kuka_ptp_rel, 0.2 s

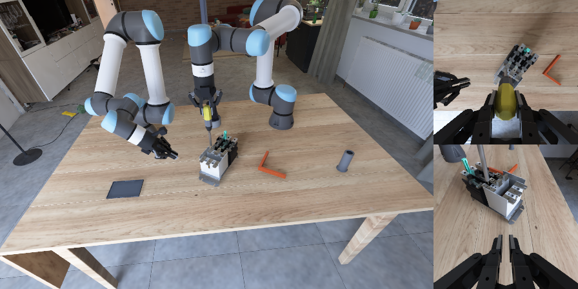R joints -13 -10 137 115 47 72, 420 -200 150, 1 71 -71, 100 0 1, 11. L joints 41 5 88 93 90 41, 371 -29 329, 0 0 -100, 0 100 0, 30. Camera 1102 -23 760, -76 2 -65, 8 100 -6

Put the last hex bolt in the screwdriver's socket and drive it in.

L: PTP_REL {A1 -0.05, A2 0.02, A3 0.70, A4 0.72, A5 0.00, A6 -0.06}
L: GRIP(0.0)
